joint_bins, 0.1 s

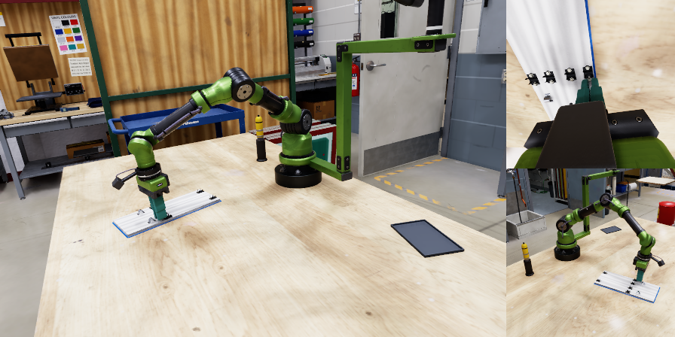R joints -27 55 -37 74 10 77 129, 509 53 30, -7 -2 -100, -29 96 0, 6. Camera 621 1013 473, -38 -86 -33, -90 43 -8

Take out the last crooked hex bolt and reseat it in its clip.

128 128 128 128 128 127 128 0
